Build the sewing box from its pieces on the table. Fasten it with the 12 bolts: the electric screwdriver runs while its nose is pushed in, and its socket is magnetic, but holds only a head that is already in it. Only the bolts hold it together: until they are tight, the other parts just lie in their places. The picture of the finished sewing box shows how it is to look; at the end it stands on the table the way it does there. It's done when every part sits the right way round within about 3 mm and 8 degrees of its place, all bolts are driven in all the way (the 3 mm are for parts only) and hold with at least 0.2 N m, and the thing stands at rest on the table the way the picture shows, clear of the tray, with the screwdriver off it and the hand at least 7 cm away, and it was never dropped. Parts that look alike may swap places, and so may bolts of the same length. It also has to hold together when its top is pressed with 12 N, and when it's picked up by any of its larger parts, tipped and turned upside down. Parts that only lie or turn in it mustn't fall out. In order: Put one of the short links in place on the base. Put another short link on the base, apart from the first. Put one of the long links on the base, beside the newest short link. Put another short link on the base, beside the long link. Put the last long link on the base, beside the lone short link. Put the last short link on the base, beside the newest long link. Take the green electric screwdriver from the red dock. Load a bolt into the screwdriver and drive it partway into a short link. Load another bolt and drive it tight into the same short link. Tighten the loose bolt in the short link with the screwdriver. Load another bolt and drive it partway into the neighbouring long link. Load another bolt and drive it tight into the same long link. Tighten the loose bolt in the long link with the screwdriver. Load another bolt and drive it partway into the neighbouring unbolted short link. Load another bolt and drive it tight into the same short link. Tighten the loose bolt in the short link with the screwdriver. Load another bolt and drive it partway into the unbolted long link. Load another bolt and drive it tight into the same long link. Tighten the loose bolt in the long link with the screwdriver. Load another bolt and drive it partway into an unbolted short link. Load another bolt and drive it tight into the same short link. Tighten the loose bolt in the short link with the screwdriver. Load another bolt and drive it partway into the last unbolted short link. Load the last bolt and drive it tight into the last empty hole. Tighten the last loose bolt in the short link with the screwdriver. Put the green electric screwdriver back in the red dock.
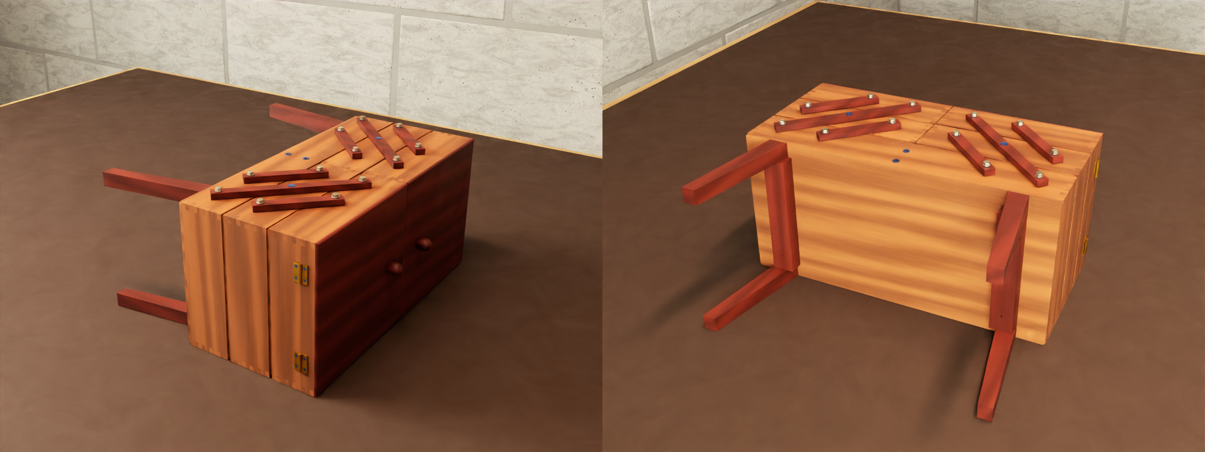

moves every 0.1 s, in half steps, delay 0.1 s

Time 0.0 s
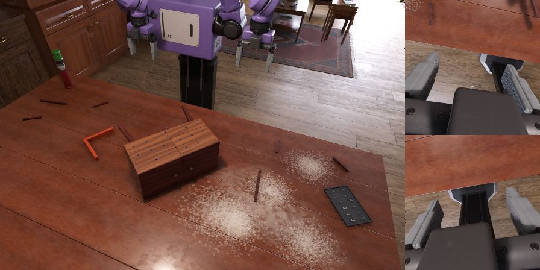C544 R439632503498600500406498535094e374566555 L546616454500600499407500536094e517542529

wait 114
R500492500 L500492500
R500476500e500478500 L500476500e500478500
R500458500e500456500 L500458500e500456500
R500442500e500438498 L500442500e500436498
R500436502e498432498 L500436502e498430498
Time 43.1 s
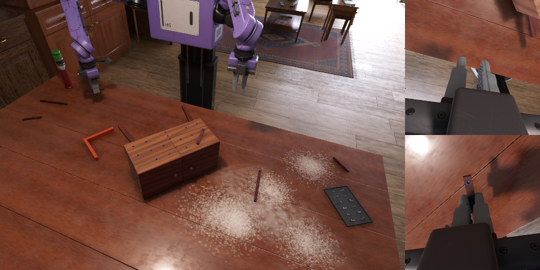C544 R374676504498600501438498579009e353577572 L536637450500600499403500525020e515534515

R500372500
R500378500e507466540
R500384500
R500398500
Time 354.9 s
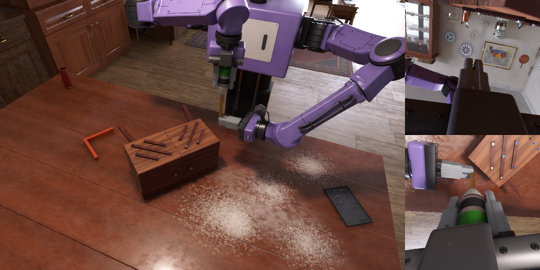C544 R518610413498600500400498510037e452575462 L517643414412516545454499411002e627580406

R500512500
hold
R500506498
hold
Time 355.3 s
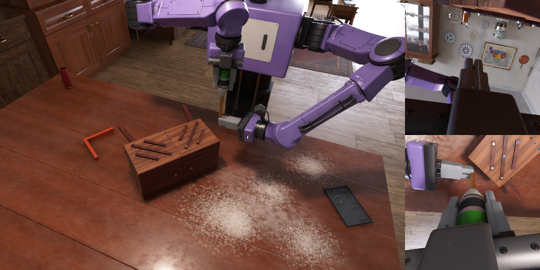C544 R518611413498600500400498510037e452576462 L517643414412516545454499411002e627580406

R502502500
hold
R502504502
R501504504
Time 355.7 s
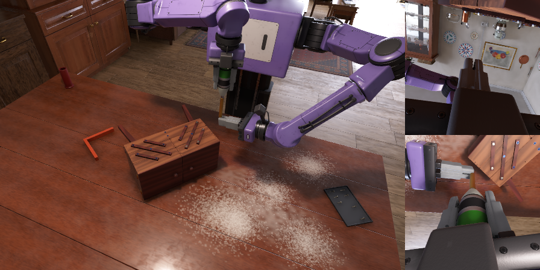C544 R518611413498600500400498510037e452575462 L517643414412516545454499411002e627580406

R499504504
R498502502
hold
R498504500
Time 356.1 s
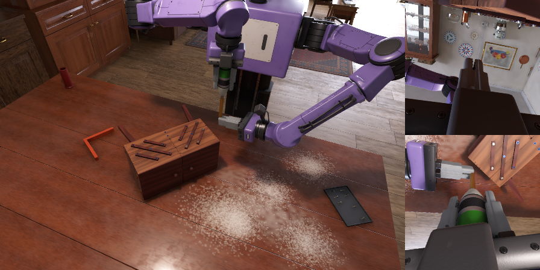C544 R518611414498600500400498510037e452575462 L517643414412516545454499411002e627580406

R500506500
R500504500
R502500500
R502498500
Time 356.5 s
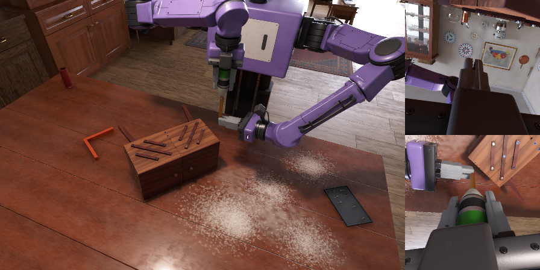C544 R518611413498600500400498510037e452575462 L517643414412516545454499411002e627580406

R502496500
hold
hold
hold
hold
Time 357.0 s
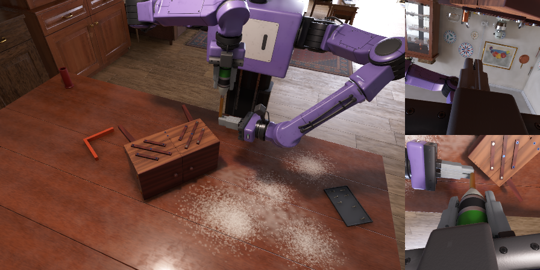C544 R518611413498600500400498510037e452575462 L517643414412515545454499411001e627580406

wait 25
L500500502500500500514
L500500502500500500513
hold
L500500500
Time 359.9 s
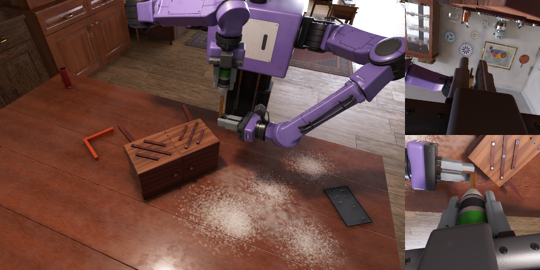C544 R518611413498600500400498510037e452575462 L517643414412515545454499411015e627580406

L502500498
R500492502 L511498494
R498488502 L522496490
R493490503 L533498485490502500500
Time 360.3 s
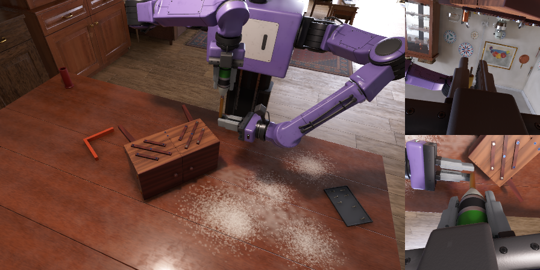C544 R518611413498600500400498510037e452575462 L517643413412515545454499411014e627580406

R487496506 L542502483477504502500
R480500509e484510509 L552512479461506501500
R476504510 L563520475447508501500
R470508511 L577530469435512501500
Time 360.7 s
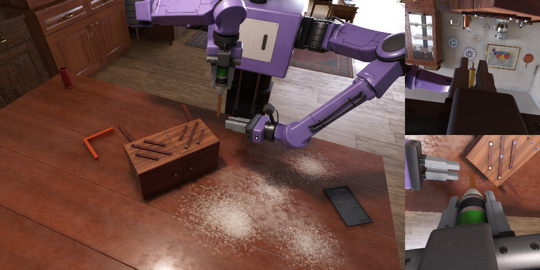C544 R515610414498600500400498510037e450576463 L526644410413522544452484414014e633577409

R465510512 L588536463427518501500
R463514514 L594542460425522499500
R461514515 L599546458423526499500
R457518515 L599548458423528497500
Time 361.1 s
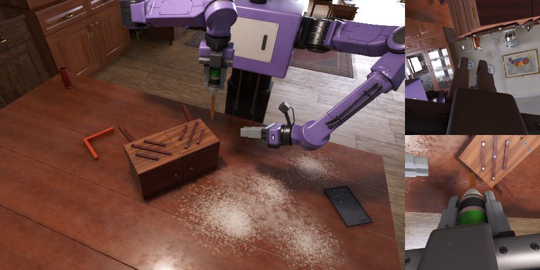C544 R511612416498600500400498510037e446577466 L538649406417537541446456428014e638574412

R454520516e465522526 L599548458423532497500
R452520518 L599548458426534495500
R452520518 L599550456428538495496
R453520516 L601550459428540493500
